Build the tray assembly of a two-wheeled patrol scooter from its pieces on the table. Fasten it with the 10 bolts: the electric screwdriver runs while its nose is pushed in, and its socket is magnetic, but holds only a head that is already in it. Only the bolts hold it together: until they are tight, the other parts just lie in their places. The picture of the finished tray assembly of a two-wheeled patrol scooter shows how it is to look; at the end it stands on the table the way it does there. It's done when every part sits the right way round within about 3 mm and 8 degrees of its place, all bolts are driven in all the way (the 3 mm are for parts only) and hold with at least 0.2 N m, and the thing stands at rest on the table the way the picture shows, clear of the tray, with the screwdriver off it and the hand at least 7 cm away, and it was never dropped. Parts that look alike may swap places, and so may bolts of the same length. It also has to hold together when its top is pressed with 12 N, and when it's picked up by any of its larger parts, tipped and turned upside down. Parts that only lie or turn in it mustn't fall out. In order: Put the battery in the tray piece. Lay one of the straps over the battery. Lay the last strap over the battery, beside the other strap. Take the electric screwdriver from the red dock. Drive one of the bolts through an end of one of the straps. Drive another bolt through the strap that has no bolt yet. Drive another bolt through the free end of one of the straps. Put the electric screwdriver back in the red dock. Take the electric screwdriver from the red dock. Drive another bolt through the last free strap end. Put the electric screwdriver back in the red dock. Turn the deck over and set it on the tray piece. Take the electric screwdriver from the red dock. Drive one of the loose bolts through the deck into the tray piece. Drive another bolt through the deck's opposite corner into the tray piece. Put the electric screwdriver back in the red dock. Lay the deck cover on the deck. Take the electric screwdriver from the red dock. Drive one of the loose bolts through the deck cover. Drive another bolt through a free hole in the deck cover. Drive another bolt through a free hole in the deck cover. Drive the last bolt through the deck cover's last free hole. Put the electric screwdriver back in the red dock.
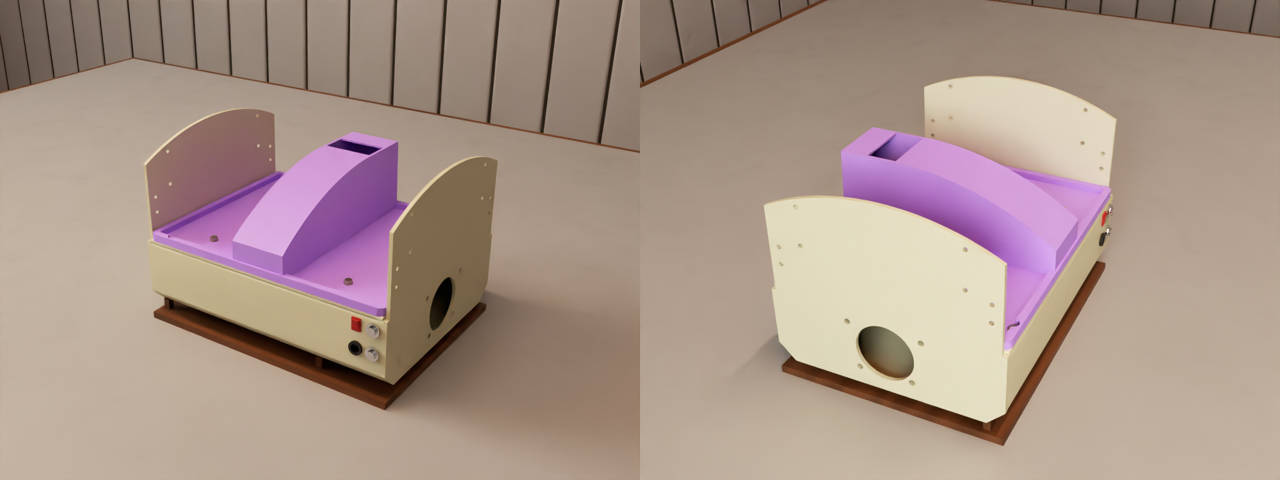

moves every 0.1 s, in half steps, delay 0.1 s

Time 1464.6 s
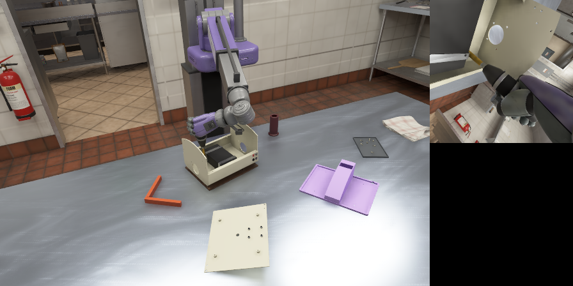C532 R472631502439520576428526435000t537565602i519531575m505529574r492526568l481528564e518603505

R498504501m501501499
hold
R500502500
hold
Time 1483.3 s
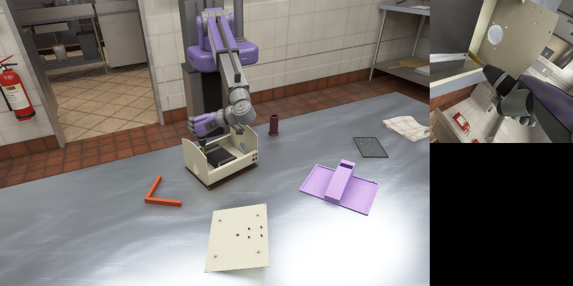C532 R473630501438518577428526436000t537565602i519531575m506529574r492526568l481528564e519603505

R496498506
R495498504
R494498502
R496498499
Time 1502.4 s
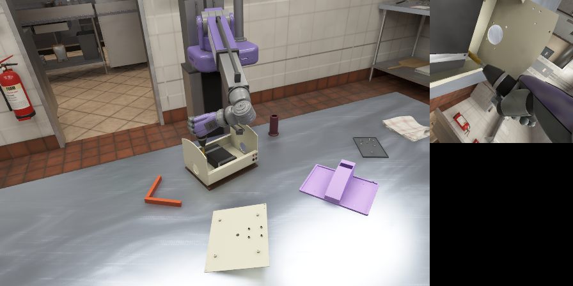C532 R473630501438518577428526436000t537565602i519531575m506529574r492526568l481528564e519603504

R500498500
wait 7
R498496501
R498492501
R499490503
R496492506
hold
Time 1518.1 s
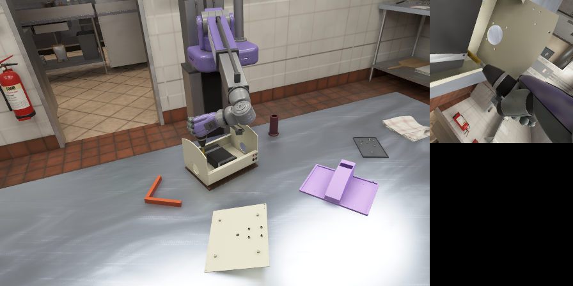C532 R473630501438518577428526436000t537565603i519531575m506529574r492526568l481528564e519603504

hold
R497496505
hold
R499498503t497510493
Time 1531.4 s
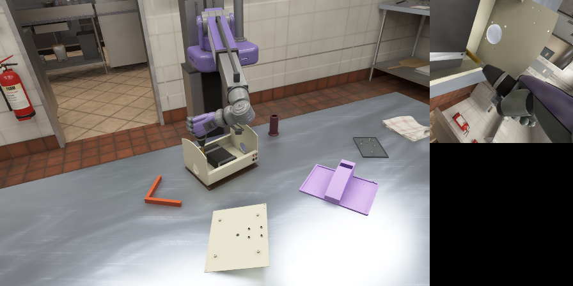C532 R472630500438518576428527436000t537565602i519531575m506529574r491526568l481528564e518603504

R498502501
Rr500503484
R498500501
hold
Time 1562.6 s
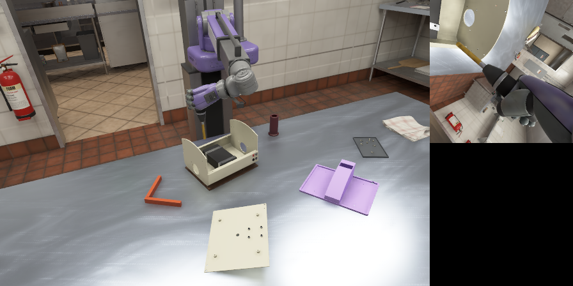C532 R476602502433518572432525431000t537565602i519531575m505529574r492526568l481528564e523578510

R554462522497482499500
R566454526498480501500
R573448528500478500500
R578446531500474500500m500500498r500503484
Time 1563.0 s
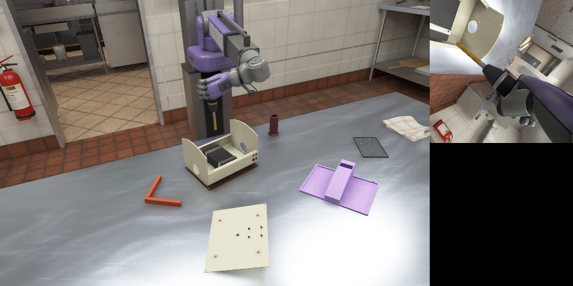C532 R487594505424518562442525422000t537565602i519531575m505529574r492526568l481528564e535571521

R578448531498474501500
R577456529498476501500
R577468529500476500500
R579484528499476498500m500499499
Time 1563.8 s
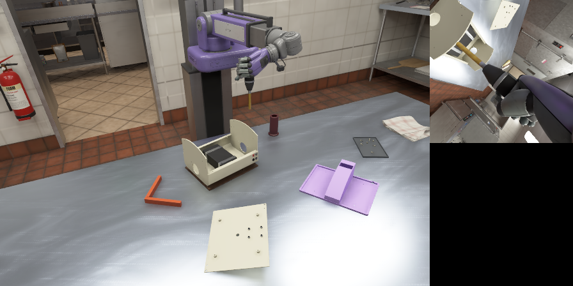C532 R520585515406517530474523406000t537565602i519531575m505529574r492526568l481528564e562566548

R602522533499470498500
R608524537497468499500
R608524537497466499500
R608524537499466498500
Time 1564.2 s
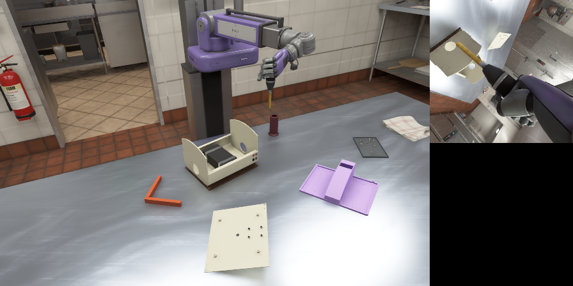C532 R541590521402517509495522403000t537565602i519531575m505529574r492526568l481528564e576570564

R605522534499468498500
R597520530499472498500m500500499
R583516527499476498500
R562512521501482497500
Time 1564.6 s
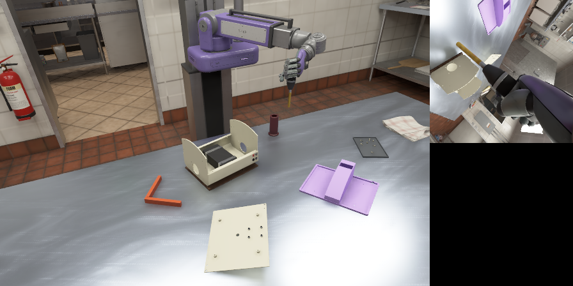C532 R562594527402516487516522404000t537565602i519531575m505529574r492526568l481528564e588574576

R540508512501488497500
R518504504
R504500501499498498500
Rm500501498
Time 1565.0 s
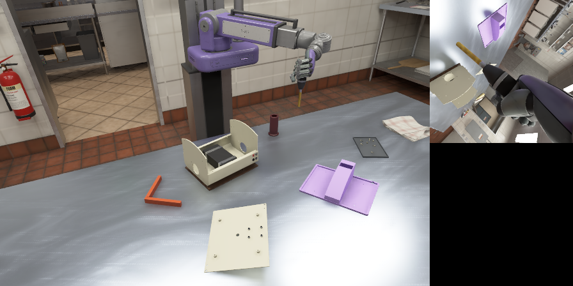C532 R570596529403516480523522405000t537565602i519531575m505529574r492526568l481528564e591575579

R496498501
R496498501501500497500
Rm500500499
hold
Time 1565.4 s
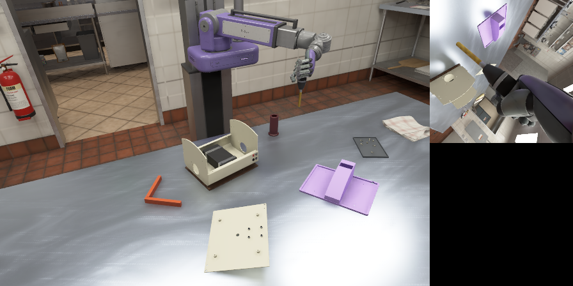C532 R570596529403517480523522405000t537565602i519531575m505529574r492526568l481528564e590575579

R498498501
B499499500
B492494500
B480486500
B470477500
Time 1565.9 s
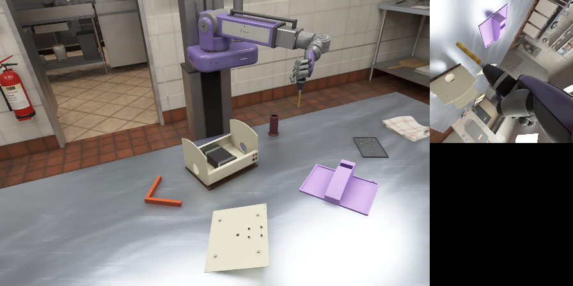C532 R566596531403517480523522405000t537565602i519531575m505529574r492526568l481528564e586575582

B464473500
B464473500
B471478500
Ri500499477 B483488500
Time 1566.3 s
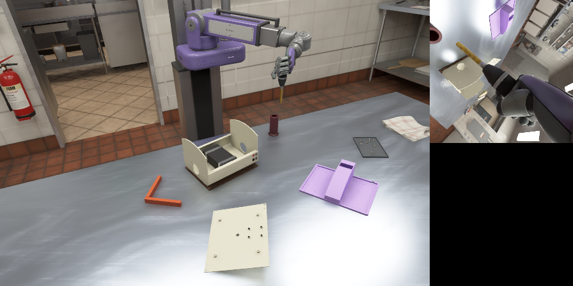C532 R549596542404517480523522405000t537565602i519531575m505529574r492526568l481528564e571575592

Rm500499499
hold
hold
hold
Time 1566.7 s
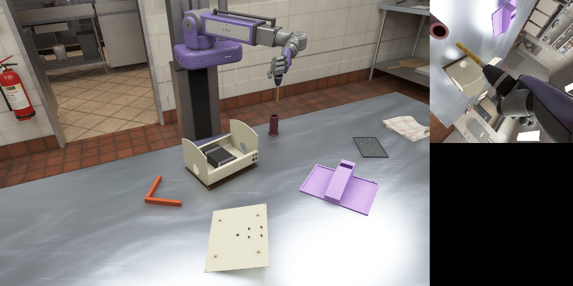C532 R549596543403517480523522405000t537565602i519531575m505528574r492526568l481528564e570575593

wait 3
Rm500500499
hold
hold
Ri501499477
hold
hold
Rr499503485
hold
R498508501m500501499
R499522498
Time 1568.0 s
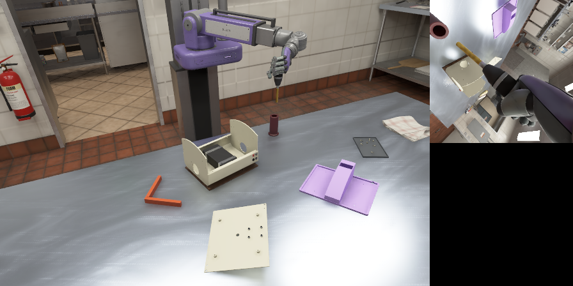C532 R549596543403517480523522405000t537565602i519531575m505529574r491526568l481528564e570575593

R501524497
R499512498
R498502501499500498500
hold
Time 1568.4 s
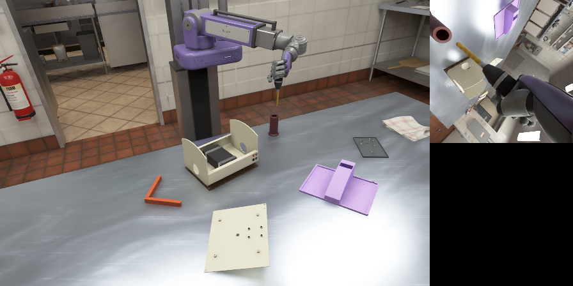C532 R549600543403517480523522405000t537565602i519531575m505529574r491526569l481528564e570578592

hold
Rm501500499r500503484
hold
Rm500499499
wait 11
Rm500500499
hold
hold
hold
hold
hold
Ri500499477
Rm500501498
hold
hold
hold
Rm500500499
hold
hold
hold
R496502501
R496508501m500499499
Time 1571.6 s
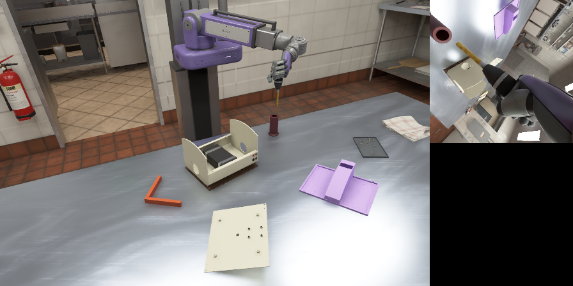C532 R549600543403517480523522405000t537565602i519531575m505529574r492526568l481528564e570578592

R494518502
R492528503i501499477
R491538503
R491546503
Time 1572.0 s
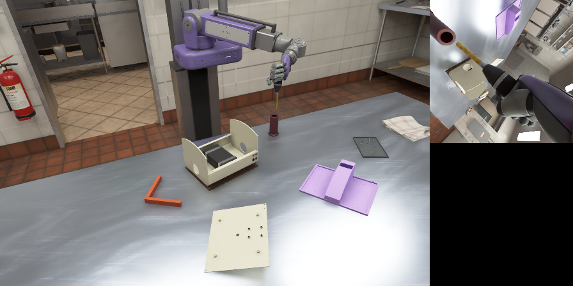C532 R548605543403516480523522405000t537565602i519531575m505529574r492526568l481528564e569583593

R492550503
R494554502
R496558501m500500499
R498562501
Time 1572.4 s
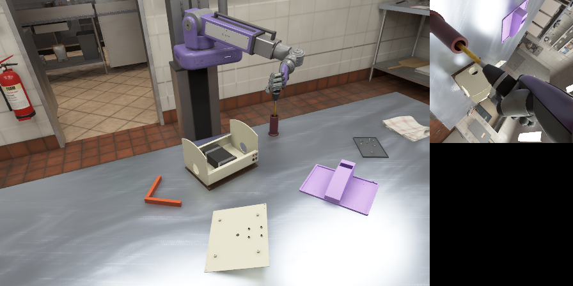C532 R547616543403516480523522405000t537565602i519531575m505529574r492526568l481528564e569593593

R498556501
R498550501
R496536501
R497522499
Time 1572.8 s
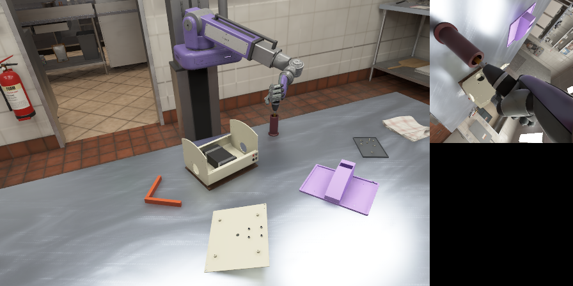C532 R547627543403516480523522405000t537565602i519531575m505529574r492526568l481528564e569602592

R497510499
hold
hold
hold
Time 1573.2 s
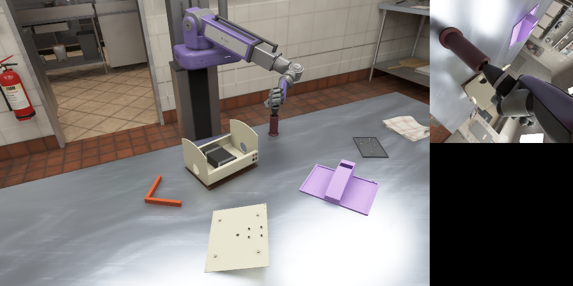C532 R547630543403517480523522405000t537565602i519531575m505529574r492526568l481528564e569603592

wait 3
Rm500501499
hold
R498500501
hold
R498502501
R498504501
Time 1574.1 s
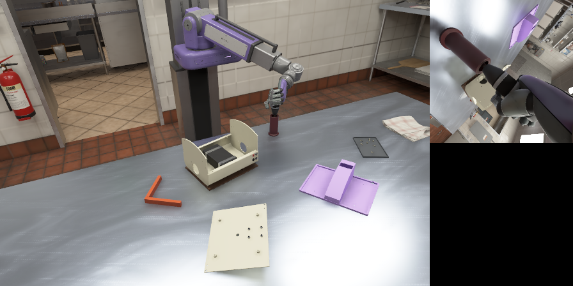C532 R547630543403517480523522405000t537565602i519531575m505529574r492526568l481528564e569603592

R498506501m500500499
R498508501
R496508501
R498498501m500499499
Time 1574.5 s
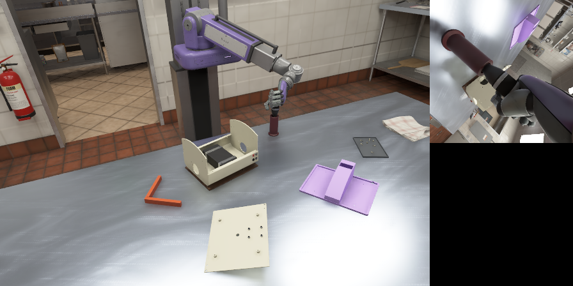C532 R547632543404517480524522405000t537565602i519531575m505529574r492526568l481528564e569604592

hold
R498496501
hold
hold
R498498501
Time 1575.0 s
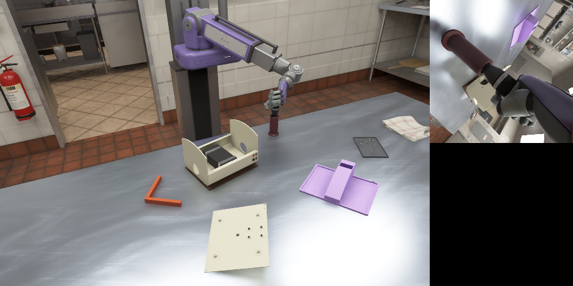C532 R547632543403517480523522405000t537565602i519531575m505529574r492526568l481528564e569604592

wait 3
Rt498510494
Ri500499477
R496498495
R496498493
R498498494500500500500
R503498501
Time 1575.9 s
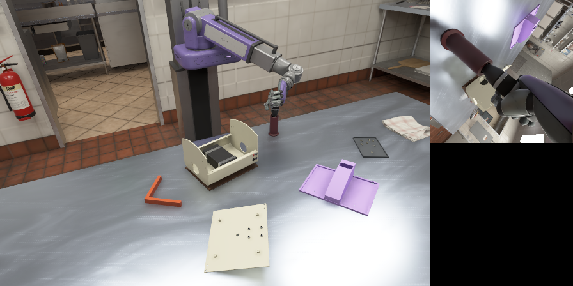C532 R547632542403517480523522405000t537565602i519531575m505529574r492526568l481528564e569605591

R506500504m501500498
R504500507
R503500508t497510493
R501500510
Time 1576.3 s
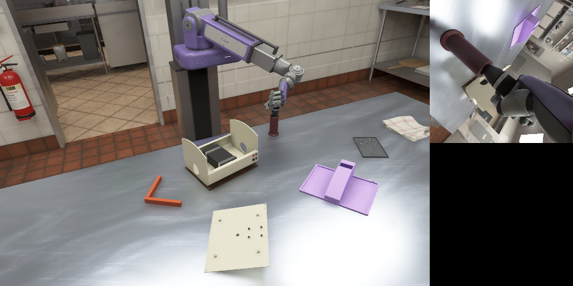C532 R548632543403516480523522405000t537565602i519531575m506529574r492526568l481528564e570605592

R499498509
R494498508m500500499
R494498506
R493498504
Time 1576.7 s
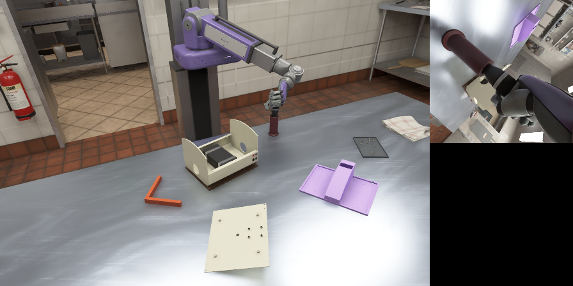C532 R547632544403516481522521405000t537566601i519531575m506529574r492526568l481528564e570605593

R492498501m499500499
R491498499i501499477
R492498496l502501500
R496498495l501501500
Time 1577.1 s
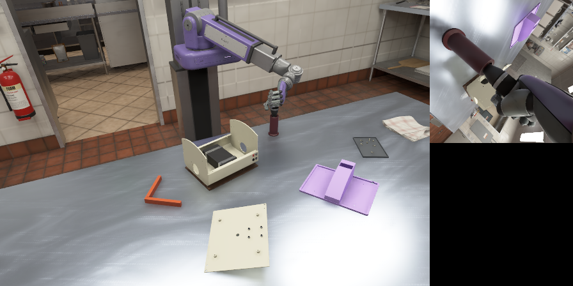C532 R547632543403516481523521405000t537566601i519531575m505529574r492526568l481528564e569605592

R500498494
R503498497l501500500
R503498503t497509494
R501498508m500501499
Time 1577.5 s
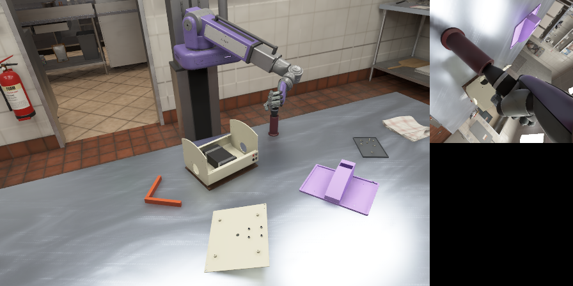C532 R547632542403516480523522405000t537565601i519531575m505529574r492526568l481528564e569605592

hold
R499500503
hold
Rm501500499
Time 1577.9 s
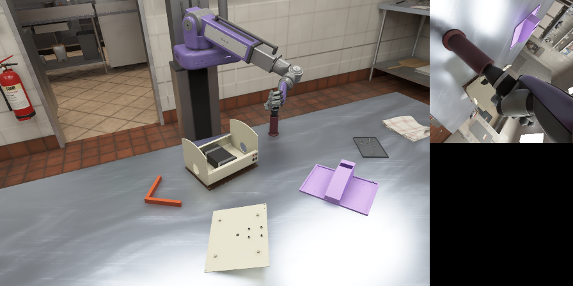C532 R547633543403516480523522405000t537566601i519531575m505529574r492526568l481528564e569605592

hold
Rr499503485l502501500
hold
Rt496509495m500499499
Rl501500500
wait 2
Rr500503485
hold
R498500501
R498502501
R499504503t497510494m499500499
R499504503
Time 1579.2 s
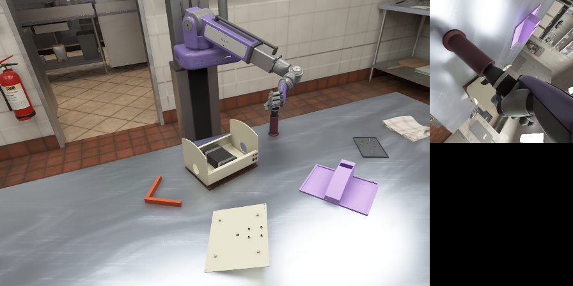C532 R547633543403516480523521405000t536565602i519531575m506529574r492526568l481528564e569606592

R498496501
hold
Rt498510494i500499477
hold
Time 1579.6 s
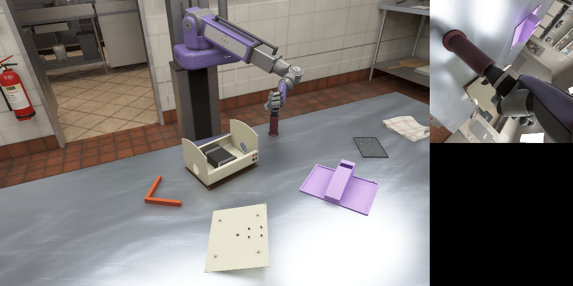C532 R547633543403516480523522405000t536565602i519531575m505529574r492526568l481528564e569606592

R499498503m501500499
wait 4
Rt497510493
Rt498500500i500500501m499500500r500501500
Rt497491507i501504517m500502508r500500503
Rt493471518i502519537m500511527r499503518l501500507
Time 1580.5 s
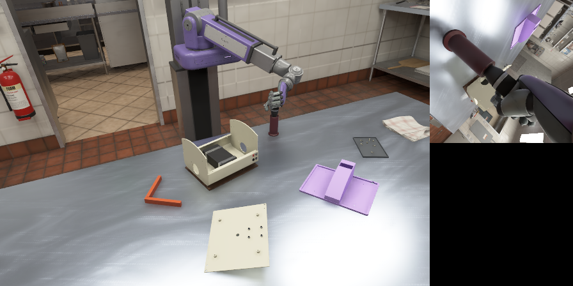C532 R547633543403516480523521405000t537561605i519532581m505529576r492526572l481528565e570606592

Rt490449519i504554542m499544545r496530545l497514529
Rt486446513i502562527m498562539r494564547l491545540
R498500501500500500500t488462504i500551506m499556521r497573528l493569525
R497500499t489472498i499523498l495558505
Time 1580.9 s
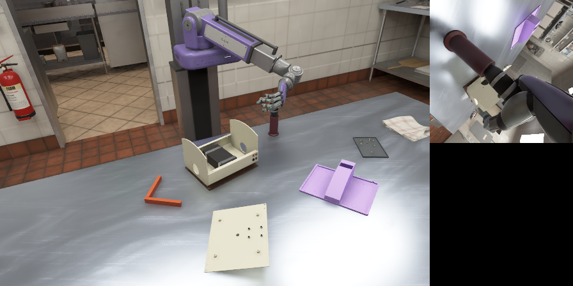C532 R547633543403516480523522405070t523505625i522593621m504586624r486582623l475569606e569606592

Rt492485497i499508498m500517499r501518497
Rt495491498i500504499m500510499r500507498l499511495
R498498501m500507499r500504499
hold
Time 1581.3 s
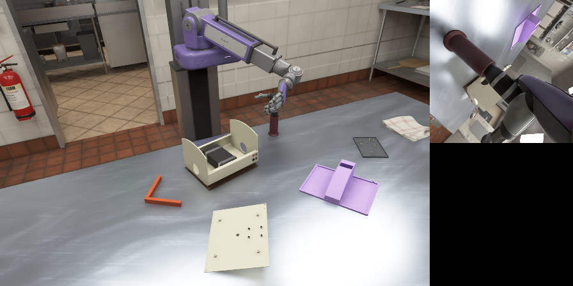C532 R547633543403516480523522405093t515490622i521603619m504604623r487605620l472601599e569606592

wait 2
Rr500501500
hold
Rr500499500
Rr500499500
hold
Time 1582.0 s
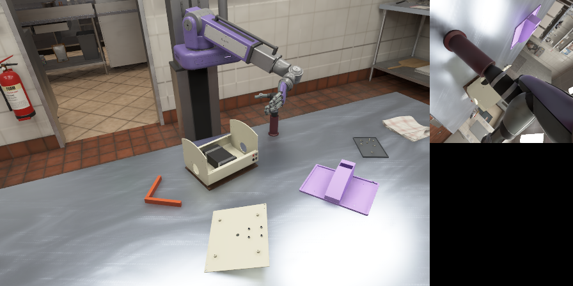C532 R547633543403516480523522405093t515490622i521603619m504605623r487605620l472601599e569606592

hold
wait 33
R503494501
R510488503
R521476506
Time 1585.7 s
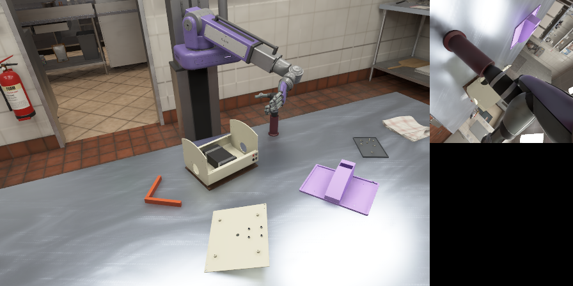C532 R548632543403516480523522405093t515490622i521603619m504605623r487605619l472601599e570605592

R530462509500498500500
R535442509
R532424508
R518418498504496494500
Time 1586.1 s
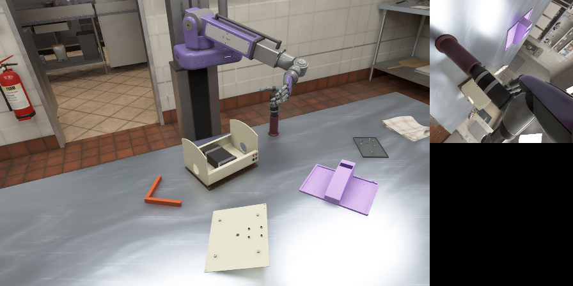C532 R555622545404516479524522405093t515490622i521603619m504605623r487605619l472601599e576596594

R501422485511492488500
R474442462519484481500
R451464443526476472500
R432486430533470466500
